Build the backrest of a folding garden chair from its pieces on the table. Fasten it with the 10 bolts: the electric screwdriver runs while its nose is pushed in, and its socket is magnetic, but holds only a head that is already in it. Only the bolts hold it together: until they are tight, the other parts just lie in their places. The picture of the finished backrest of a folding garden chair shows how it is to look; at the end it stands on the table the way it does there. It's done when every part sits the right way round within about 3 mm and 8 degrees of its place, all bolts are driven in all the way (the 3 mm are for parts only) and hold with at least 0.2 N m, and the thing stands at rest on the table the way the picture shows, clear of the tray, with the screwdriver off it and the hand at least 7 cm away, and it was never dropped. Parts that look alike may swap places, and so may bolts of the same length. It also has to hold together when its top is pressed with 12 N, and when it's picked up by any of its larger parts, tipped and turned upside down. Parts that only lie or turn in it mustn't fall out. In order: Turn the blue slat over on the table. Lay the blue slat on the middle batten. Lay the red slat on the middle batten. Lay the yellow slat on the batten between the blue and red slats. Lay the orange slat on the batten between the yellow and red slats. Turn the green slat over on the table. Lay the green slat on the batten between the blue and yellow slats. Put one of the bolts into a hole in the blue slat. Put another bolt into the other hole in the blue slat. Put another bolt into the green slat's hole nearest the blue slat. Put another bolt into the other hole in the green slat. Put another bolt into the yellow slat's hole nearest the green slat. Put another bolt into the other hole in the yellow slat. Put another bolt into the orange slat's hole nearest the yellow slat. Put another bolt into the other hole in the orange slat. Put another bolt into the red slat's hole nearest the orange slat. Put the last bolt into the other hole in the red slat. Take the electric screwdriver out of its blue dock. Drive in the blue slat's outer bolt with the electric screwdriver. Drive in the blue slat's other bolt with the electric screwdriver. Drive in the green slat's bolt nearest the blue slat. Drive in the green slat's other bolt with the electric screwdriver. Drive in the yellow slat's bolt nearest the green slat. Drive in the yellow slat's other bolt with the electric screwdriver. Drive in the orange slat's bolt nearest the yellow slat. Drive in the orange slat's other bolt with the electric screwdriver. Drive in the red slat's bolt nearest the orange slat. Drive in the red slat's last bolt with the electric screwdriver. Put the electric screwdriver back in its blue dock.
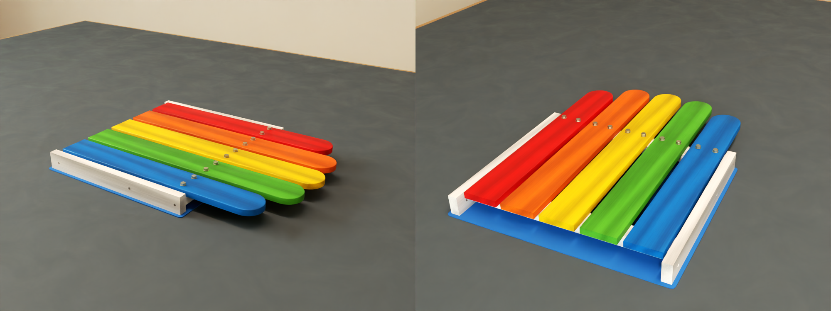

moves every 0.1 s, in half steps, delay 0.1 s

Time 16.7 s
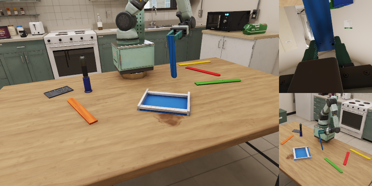C526 R538533494445516418583499444038e539448538

R498512480472484519500
R500516482471486517500
R505518492475488514500
R511522511481490512500e541560533
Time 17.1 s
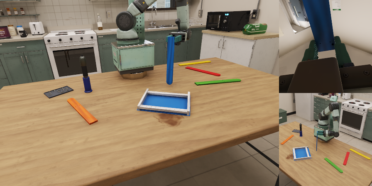C526 R538536490452494413588499452038e550461541

R521524532485492509500e535552553
R533526555e527546576
R539528573498498500500
R539528579504498498500e509524557
